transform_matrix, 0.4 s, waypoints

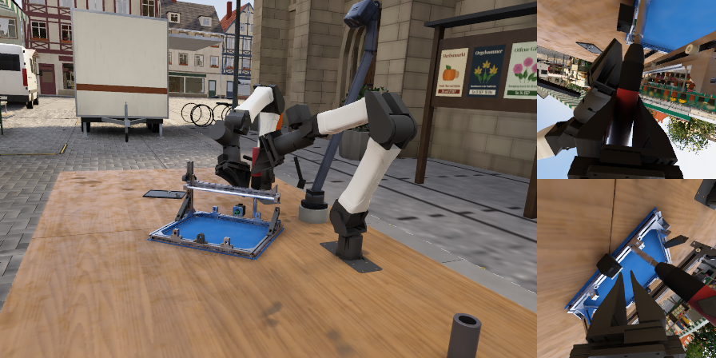R 228 -54 90, 9 56 -82, -38 78 49, 13. L 213 1 174, 72 -56 -42, 62 79 0, 31. Camera 655 1112 408, -39 -90 -21, -92 39 5
right matrix: -0.919 -0.384 0.088 0.228 -0.272 0.780 0.564 -0.054 -0.285 0.495 -0.821 0.090; gripper: 0.013
left matrix: -0.325 0.618 0.715 0.213 0.261 0.786 -0.560 0.001 -0.909 0.005 -0.417 0.174; gripper: 0.031

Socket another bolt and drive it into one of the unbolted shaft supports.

right matrix: -0.920 -0.382 0.088 0.228 -0.271 0.781 0.563 -0.055 -0.284 0.495 -0.822 0.089; gripper: 0.014
left matrix: -0.321 0.617 0.719 0.212 0.249 0.787 -0.565 0.001 -0.914 -0.003 -0.406 0.178; gripper: 0.021
